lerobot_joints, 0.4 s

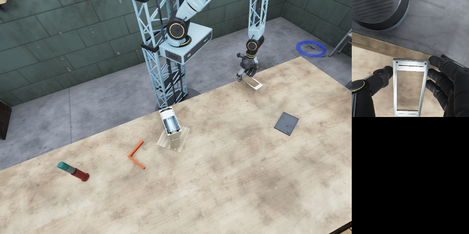R joints -29 40 -5 130 25 12 -74, 491 202 38, -2 2 -100, 26 96 2, 72, tips 0 -48 176, 30 47 178, 0 47 178, -30 47 178. Torso joints 527. Base. Camera 770 -830 970, -42 39 -82, 78 62 -10
{"j1.pos": -28.6, "j2.pos": 40.3, "j3.pos": -5.0, "j4.pos": 129.8, "j5.pos": 24.5, "j6.pos": 11.6, "j7.pos": -74.1, "grip.pos": 47, "thumb_x.pos": 0.0, "thumb_y.pos": -48.0, "thumb_z.pos": 175.9, "index_x.pos": 30.3, "index_y.pos": 47.0, "index_z.pos": 178.1, "middle_x.pos": 0.0, "middle_y.pos": 47.0, "middle_z.pos": 178.3, "ring_x.pos": -30.3, "ring_y.pos": 46.6, "ring_z.pos": 177.9, "t1.pos": 526.8, "forward.pos": 0.0, "left.pos": 0.0, "turn_left.pos": 0.0}

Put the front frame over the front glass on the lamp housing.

{"j1.pos": -28.2, "j2.pos": 39.4, "j3.pos": -6.6, "j4.pos": 130.0, "j5.pos": 29.4, "j6.pos": 12.6, "j7.pos": -77.1, "grip.pos": 37, "thumb_x.pos": 0.0, "thumb_y.pos": -37.0, "thumb_z.pos": 174.9, "index_x.pos": 30.3, "index_y.pos": 41.5, "index_z.pos": 177.6, "middle_x.pos": 0.0, "middle_y.pos": 41.5, "middle_z.pos": 177.3, "ring_x.pos": -30.3, "ring_y.pos": 41.1, "ring_z.pos": 177.9, "t1.pos": 527.7, "forward.pos": 0.0, "left.pos": 0.0, "turn_left.pos": 0.0}
